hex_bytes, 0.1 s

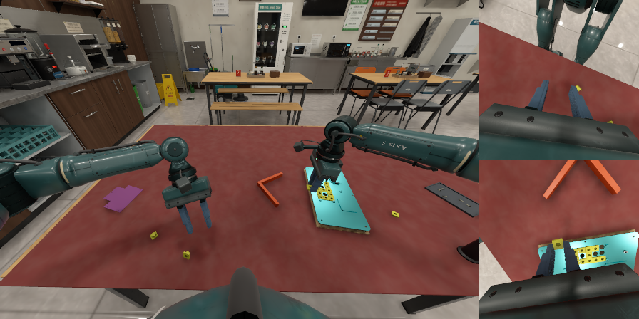R 247 399 370, -7 100 -1, 13 2 99, 19. L -108 400 229, 26 84 -48, -96 17 -23, 41. Base. Camera 515, 0 61 79, 100 0 0

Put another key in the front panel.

74088285A7EA784801E4D7FD86685272F79E8FAA1B800800800
